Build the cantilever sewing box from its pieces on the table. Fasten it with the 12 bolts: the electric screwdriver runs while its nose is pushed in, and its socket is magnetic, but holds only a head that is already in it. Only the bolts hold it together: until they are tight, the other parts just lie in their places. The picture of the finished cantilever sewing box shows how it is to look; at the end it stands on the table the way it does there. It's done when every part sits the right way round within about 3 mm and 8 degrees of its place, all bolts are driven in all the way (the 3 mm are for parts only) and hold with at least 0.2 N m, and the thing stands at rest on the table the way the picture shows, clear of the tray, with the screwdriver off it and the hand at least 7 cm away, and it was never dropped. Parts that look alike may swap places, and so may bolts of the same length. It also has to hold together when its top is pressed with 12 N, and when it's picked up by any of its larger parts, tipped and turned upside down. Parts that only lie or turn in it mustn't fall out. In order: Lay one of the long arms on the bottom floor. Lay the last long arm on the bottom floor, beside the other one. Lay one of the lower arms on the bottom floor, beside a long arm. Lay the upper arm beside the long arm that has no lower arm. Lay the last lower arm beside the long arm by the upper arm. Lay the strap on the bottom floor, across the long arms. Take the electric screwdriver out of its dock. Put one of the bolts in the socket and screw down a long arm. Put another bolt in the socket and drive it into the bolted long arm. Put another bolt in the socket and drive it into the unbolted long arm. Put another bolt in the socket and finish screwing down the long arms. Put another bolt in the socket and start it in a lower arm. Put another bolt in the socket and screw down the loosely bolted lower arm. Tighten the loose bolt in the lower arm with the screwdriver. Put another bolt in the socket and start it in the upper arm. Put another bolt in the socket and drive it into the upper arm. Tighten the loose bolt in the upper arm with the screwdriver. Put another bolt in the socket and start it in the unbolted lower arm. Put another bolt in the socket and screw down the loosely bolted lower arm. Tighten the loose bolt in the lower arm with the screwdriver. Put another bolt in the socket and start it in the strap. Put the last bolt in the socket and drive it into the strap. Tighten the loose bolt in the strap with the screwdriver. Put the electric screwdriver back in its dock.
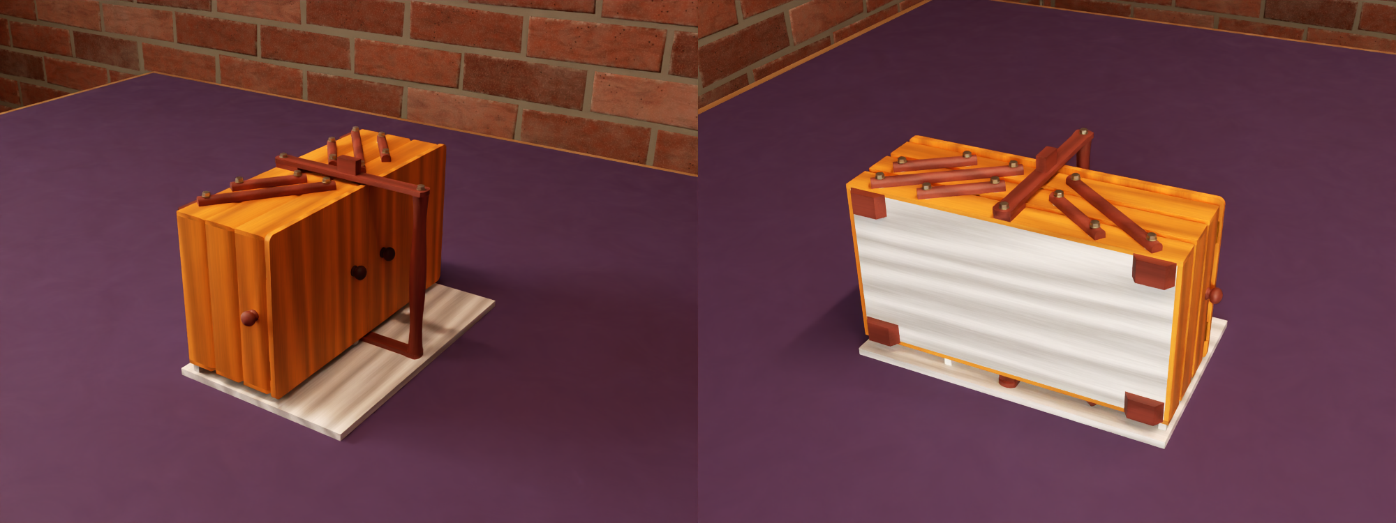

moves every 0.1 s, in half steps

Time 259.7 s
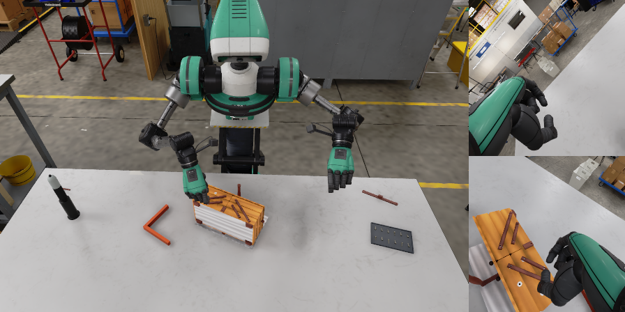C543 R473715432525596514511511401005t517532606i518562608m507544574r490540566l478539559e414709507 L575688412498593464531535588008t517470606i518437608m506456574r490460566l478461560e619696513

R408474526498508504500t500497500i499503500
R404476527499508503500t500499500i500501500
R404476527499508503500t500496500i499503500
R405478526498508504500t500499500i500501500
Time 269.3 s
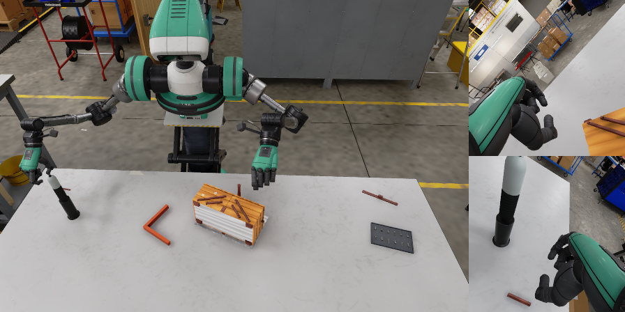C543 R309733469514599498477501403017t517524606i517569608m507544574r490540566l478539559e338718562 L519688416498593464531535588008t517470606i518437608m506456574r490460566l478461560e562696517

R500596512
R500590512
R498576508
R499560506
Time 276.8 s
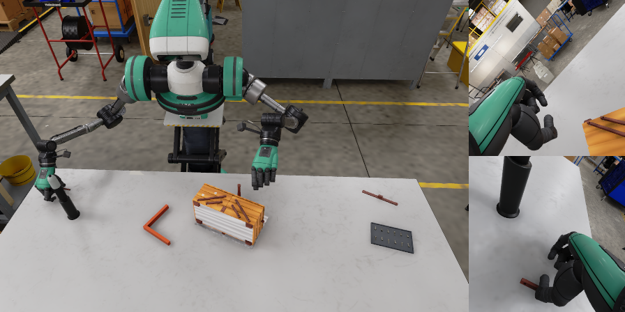C543 R309760472514599498477501403017t517524606i517569608m507544574r490540566l478539559e347726568 L519688416498593464531535588008t517470606i518437608m506456574r490460566l478461560e562696517

hold
R501504502
R501504506t500500501
R502502508t501500501
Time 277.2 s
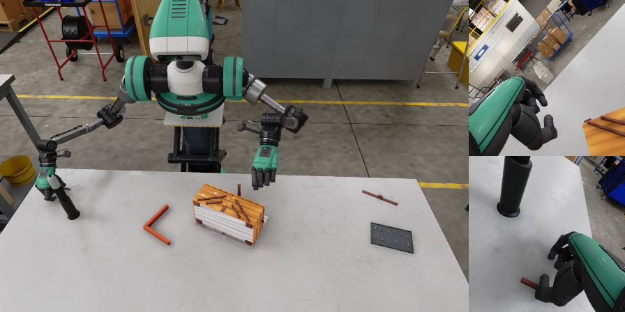C543 R309761472514599498477501403017t517525606i517569608m507544574r490540566l478539559e347726568 L519688416498593464531535588008t517470606i518437608m506456574r490460566l478461560e562696517

R502502508
R502502508
R501504509
R502504511
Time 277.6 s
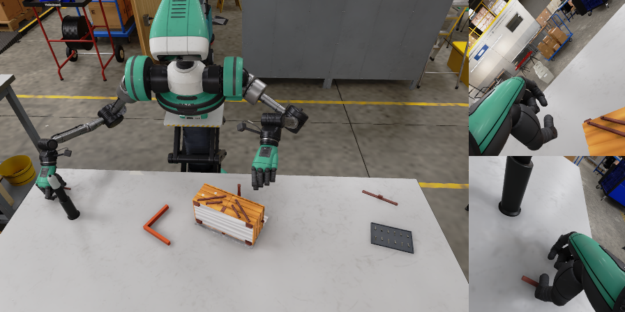C543 R309760474514599498477501403016t517525606i517569608m507544574r490540566l478539559e348727569 L519688416498593464531535588008t517470606i518437608m506456574r490460566l478461560e562696517

R502504511
hold
hold
Rt499500500
hold
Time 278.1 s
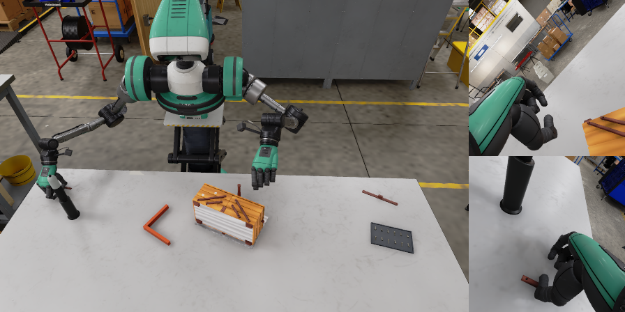C543 R309761475514599498477501403017t517524607i517569608m507544574r490540566l478539559e348727571 L519688416498593464531535588008t517470606i518437608m506456574r490460566l478461560e562696517

Re495494508
hold
R500498500
R500490500
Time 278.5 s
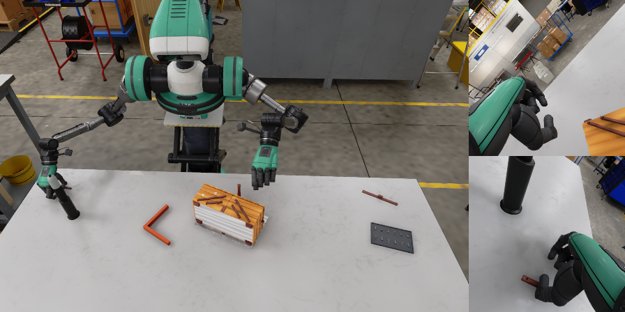C543 R309761475514599498477501403017t517525607i517569608m507544574r490540566l478539559e347726571 L519688416498593464531535588008t517470606i518437608m506456574r490460566l478461560e562696517

R500480500
R500474500
R500476500
hold
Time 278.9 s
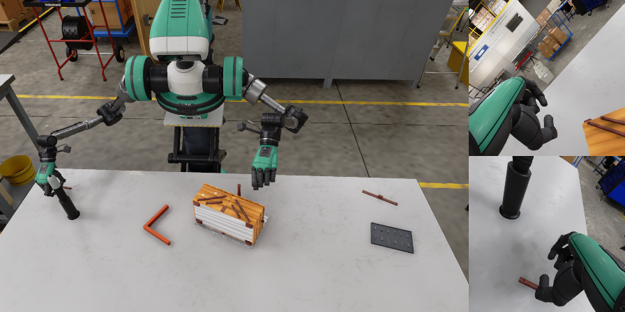C543 R309756475514599498477501403017t517525607i517569608m507544574r490540566l478539559e346725571 L519688416498593464531535588008t517470606i518437608m506456574r490460566l478461560e562696517

hold
hold
R500498500
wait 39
R502500503t500501500i500499500
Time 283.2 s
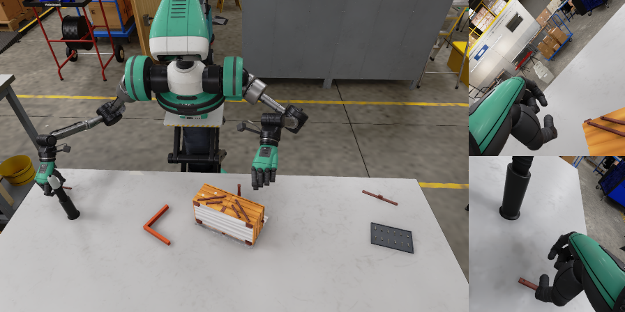C543 R309756475514599498477501403017t517525607i517569608m507544574r490540566l478539559e346725571 L519688416498593464531535588008t517470606i518437608m506456574r490460566l478461560e562696517

R503504512498500497500t501504499i501496499r500500499
R504508521497500495500t501509497i501492497m500500497r500500497l501500498
R504514530498500492500t502516494i503485493
R507516531498500492500t502515494i503486494m500500497r500500497l501500497
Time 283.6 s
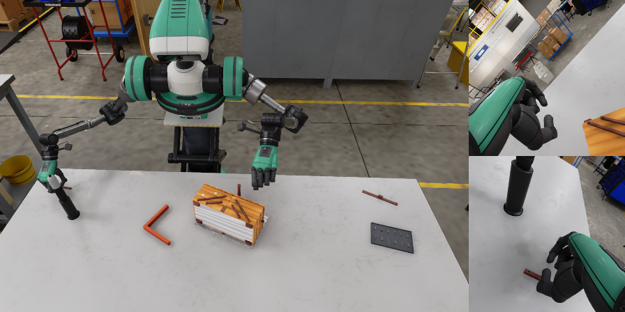C543 R310758479518598496477500403000t518537603i519557603m507544571r490540563l479539557e348726574 L519688416498593464531535588008t517470606i518437608m506456574r490460566l478461560e562696517

R505516527499500494500t502515494i503487494m500500497r500500497
R503514520498500497500t499491505i498509506m499500500r500500499l500500499
R502512511i496510506m499500505r500501503l500500502
R502514503i495509505m500500505
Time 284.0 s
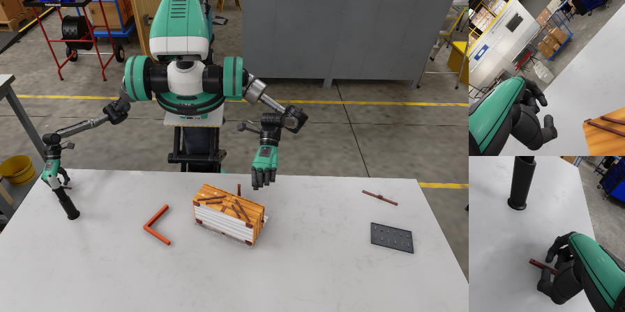C543 R311761483520598494477499403005t518533606i519562607m506543573r490540564l479539557e351728577 L519688416498593464531535588008t517470606i518437608m506456574r490460566l478461560e562696517

R500512500
R500510500r500500502l500500502
hold
R500506500502500499500
hold
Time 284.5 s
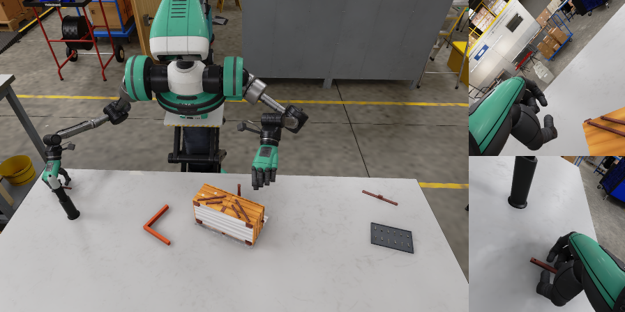C543 R311762483520598494477499403007t518531606i518563608m506544574r490541566l479539560e351728577 L519688416498593464531535588008t517470606i518437608m506456574r490460566l478461560e562696517

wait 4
Rt500503499i501497499m500500499r500500499l500500499
Rt500505498i501495498m500500497r500500497l500500497
Rt500505499l501500497
Rm500500497r500500497
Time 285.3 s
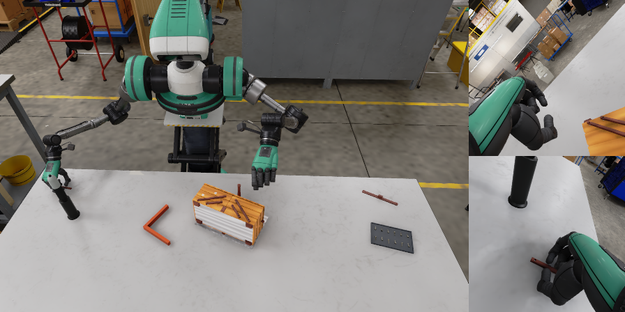C543 R311762482521598495477500403002t518535604i519559606m507544571r490541564l479539557e351728577 L519688416498593464531535588008t517470606i518437608m506456574r490460566l478461560e562696517

Rt500502500m500500497r500500497l501501498
Rt500502500i500499500m500500497l500500498
Rt500502500i500498500m500500497r500500497l500500498
Rm500500497l500500498
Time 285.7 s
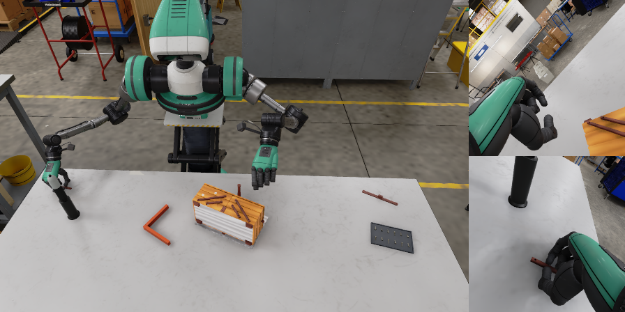C543 R311762483521598495477500403000t518537604i519557606m507544567r490541560l479539554e351728577 L519688416498593464531535588008t517470606i518437608m506456574r490460566l478461560e562696517

Rt500502500i500498500m500500497r500501497l500501498
Rm500500497l500501498
Ri500498500r500501498l500501498
Rt500503500m500501498r500501498
Ri500497500l500501499
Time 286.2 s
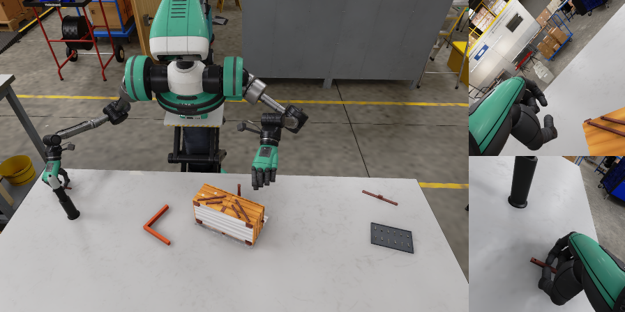C543 R311762482521598495477500403000t518538605i519557606m507544563r490542557l478541551e351728577 L519688416498593464531535588008t517470606i518437608m506456574r490460566l478461560e562696517

Rr500501499
Rt500503499
hold
Ri501497499
hold
Rt500504499
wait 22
R501500502
